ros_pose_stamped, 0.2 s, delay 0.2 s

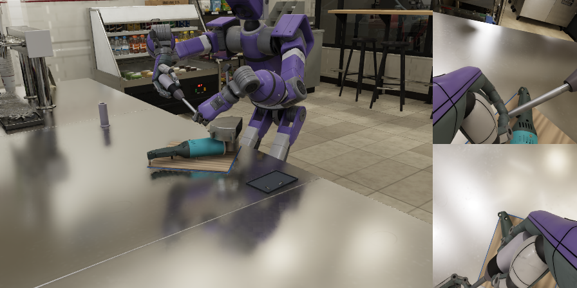R 631 27 269, 6 83 -55, 36 -53 -77, 29, tips 15 23 124, 23 66 125, 6 67 126, -10 43 56. L 632 157 178, -29 -67 -68, -96 18 23, 0, tips 17 -40 106, 19 -52 108, 6 -45 62, -10 -43 56. Base. Camera 1616 1043 572, -72 -60 -34, -63 77 -2
right_pose: {position: {x: 0.6312, y: 0.0267, z: 0.2686}, orientation: {x: -0.868, y: -0.147, z: -0.113, w: 0.461}}
right_gripper: {position: 0.0292}
right_thumb: {thumb_x: 0.0147, thumb_y: 0.0227, thumb_z: 0.1243}
right_index: {index_x: 0.0231, index_y: 0.0665, index_z: 0.1251}
right_middle: {middle_x: 0.0060, middle_y: 0.0673, middle_z: 0.1257}
right_ring: {ring_x: -0.0100, ring_y: 0.0431, ring_z: 0.0555}
left_pose: {position: {x: 0.6322, y: 0.1566, z: 0.1777}, orientation: {x: 0.621, y: -0.675, z: 0.163, w: 0.364}}
left_gripper: {position: 0.0000}
left_thumb: {thumb_x: 0.0174, thumb_y: -0.0402, thumb_z: 0.1063}
left_index: {index_x: 0.0190, index_y: -0.0522, index_z: 0.1079}
left_middle: {middle_x: 0.0063, middle_y: -0.0451, middle_z: 0.0625}
left_ring: {ring_x: -0.0099, ring_y: -0.0428, ring_z: 0.0555}
base: {forward: 0.0000, left: 0.0000, turn_left: 0.000}

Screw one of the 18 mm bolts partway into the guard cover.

right_pose: {position: {x: 0.6301, y: 0.0287, z: 0.2684}, orientation: {x: -0.868, y: -0.148, z: -0.112, w: 0.461}}
right_gripper: {position: 0.0143}
right_thumb: {thumb_x: 0.0170, thumb_y: 0.0517, thumb_z: 0.1154}
right_index: {index_x: 0.0213, index_y: 0.0492, index_z: 0.1191}
right_middle: {middle_x: 0.0058, middle_y: 0.0509, middle_z: 0.1191}
right_ring: {ring_x: -0.0100, ring_y: 0.0429, ring_z: 0.0556}
left_pose: {position: {x: 0.6320, y: 0.1547, z: 0.1787}, orientation: {x: 0.620, y: -0.676, z: 0.163, w: 0.364}}
left_thumb: {thumb_x: 0.0174, thumb_y: -0.0380, thumb_z: 0.1064}
left_index: {index_x: 0.0190, index_y: -0.0543, index_z: 0.1081}
left_ring: {ring_x: -0.0099, ring_y: -0.0422, ring_z: 0.0557}
